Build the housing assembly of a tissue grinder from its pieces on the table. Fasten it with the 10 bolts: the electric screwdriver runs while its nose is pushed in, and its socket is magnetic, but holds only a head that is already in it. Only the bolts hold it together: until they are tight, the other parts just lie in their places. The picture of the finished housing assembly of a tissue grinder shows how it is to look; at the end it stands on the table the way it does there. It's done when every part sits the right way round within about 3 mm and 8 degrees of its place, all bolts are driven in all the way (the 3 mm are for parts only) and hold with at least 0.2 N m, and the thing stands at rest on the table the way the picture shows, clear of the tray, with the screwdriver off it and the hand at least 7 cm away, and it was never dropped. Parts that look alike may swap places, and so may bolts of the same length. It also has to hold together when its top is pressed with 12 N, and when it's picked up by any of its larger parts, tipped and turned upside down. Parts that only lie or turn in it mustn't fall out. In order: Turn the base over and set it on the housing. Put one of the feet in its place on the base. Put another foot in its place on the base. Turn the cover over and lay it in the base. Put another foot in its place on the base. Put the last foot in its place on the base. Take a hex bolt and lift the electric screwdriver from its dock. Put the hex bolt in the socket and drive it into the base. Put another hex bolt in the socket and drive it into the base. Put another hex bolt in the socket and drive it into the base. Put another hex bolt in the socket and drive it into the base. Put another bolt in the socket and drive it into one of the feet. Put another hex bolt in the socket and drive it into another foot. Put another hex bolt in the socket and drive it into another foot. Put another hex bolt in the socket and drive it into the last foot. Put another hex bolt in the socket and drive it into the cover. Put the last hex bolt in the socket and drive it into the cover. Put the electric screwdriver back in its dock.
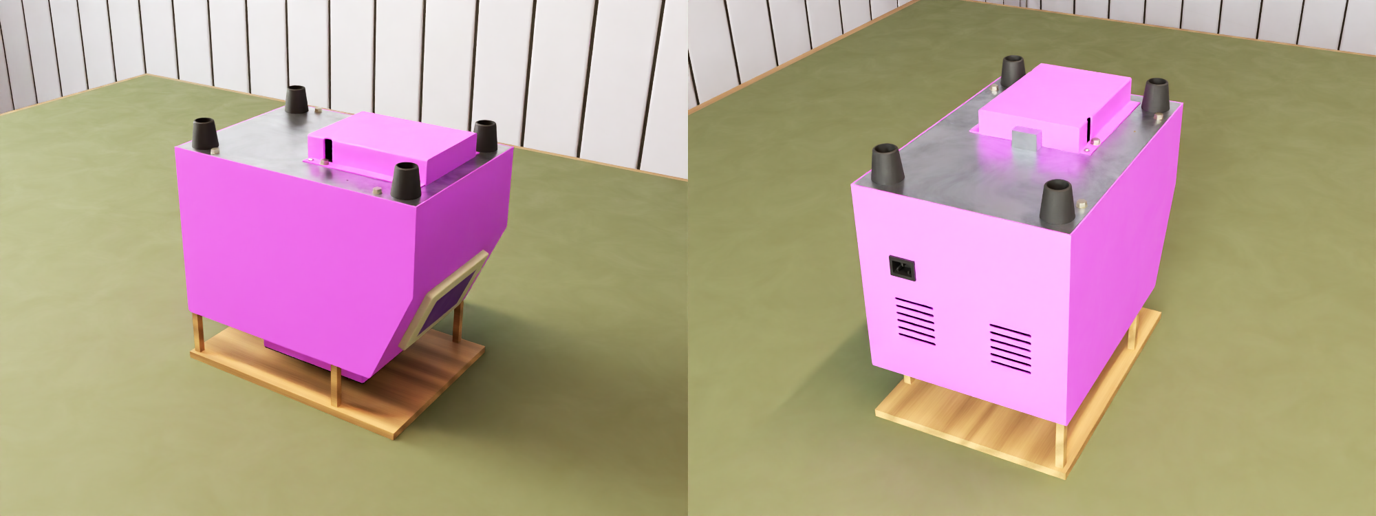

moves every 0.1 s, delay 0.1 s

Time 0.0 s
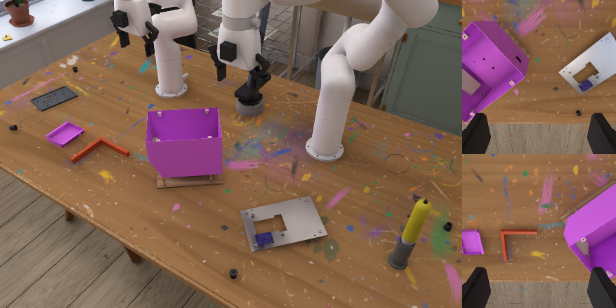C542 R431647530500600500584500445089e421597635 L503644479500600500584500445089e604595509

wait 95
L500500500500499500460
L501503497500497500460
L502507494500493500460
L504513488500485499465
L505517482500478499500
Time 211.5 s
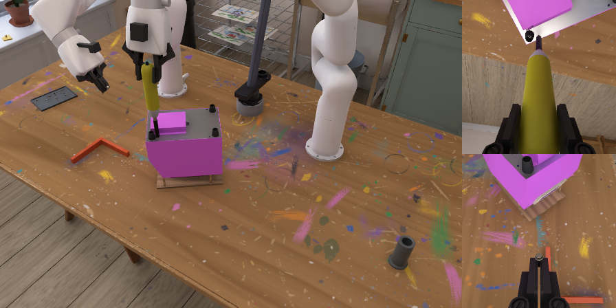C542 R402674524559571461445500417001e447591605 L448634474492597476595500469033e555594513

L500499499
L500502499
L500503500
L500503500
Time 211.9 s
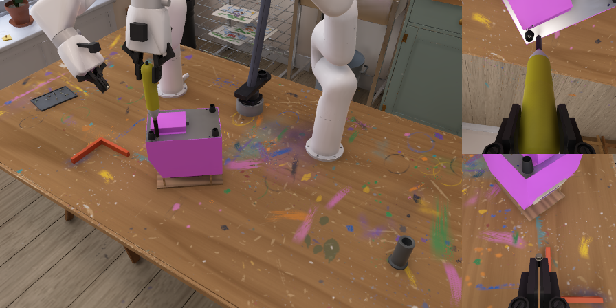C542 R402674524559571461445500417001e447591605 L448634474492597476595500469033e555594513

L500501501
hold
hold
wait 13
L500500500
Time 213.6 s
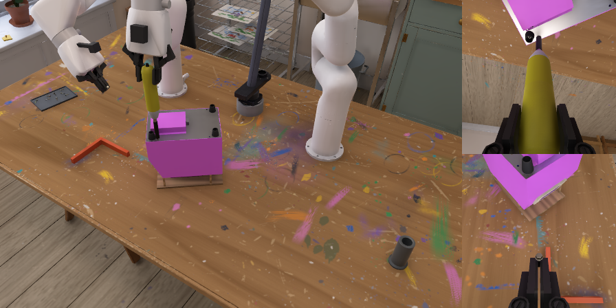C542 R402674524559571461445500417001e447591605 L448635474492597476595500469033e556594513

hold
L501502499
L501503499
L501506499
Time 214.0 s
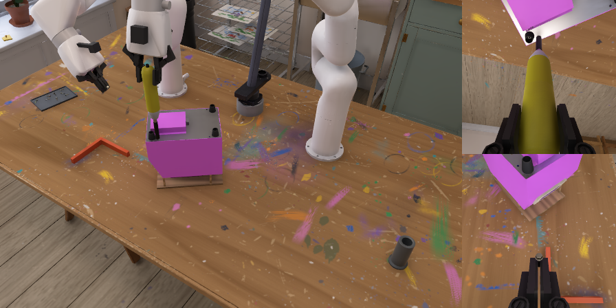C542 R402674524559571461445500417001e447591605 L448636474492597476595500469033e556594513

L500508500
L500509500
L500509501
hold
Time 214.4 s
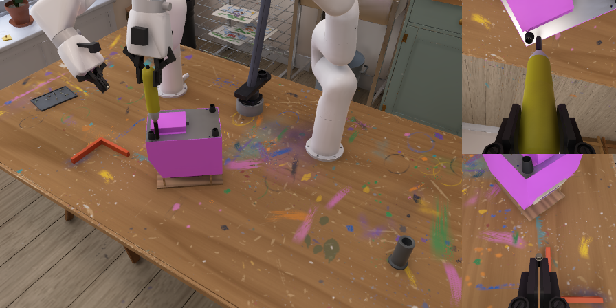C542 R402674524559571461445500417001e447591605 L448637474492597476595500469033e556594513

L499508500
hold
hold
hold
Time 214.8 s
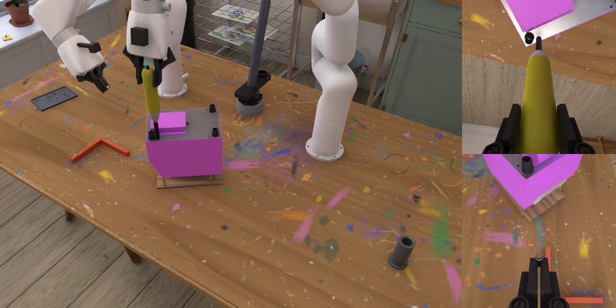C542 R402674524559571461445500417001e447591605 L448637474492597476595500469033e556594513

L500508500
hold
L500508500
L500508500
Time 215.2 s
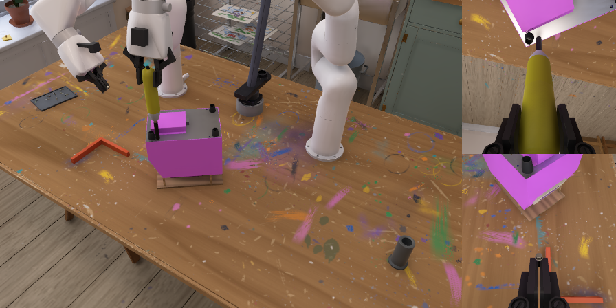C542 R402674524559571461445500417001e447591605 L448637474492597476595500469033e556594513

L501509500
hold
hold
L499509500
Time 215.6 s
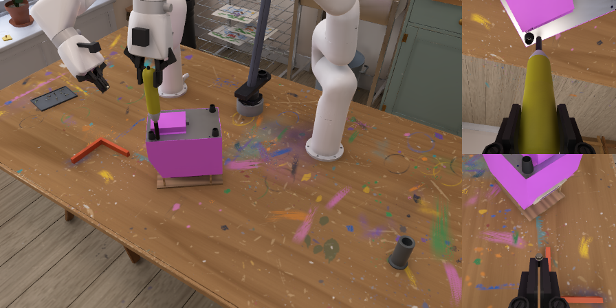C542 R402674524559571461445500417001e447591605 L449637474492597476595500469033e557593513

hold
hold
L500509500
L500510500
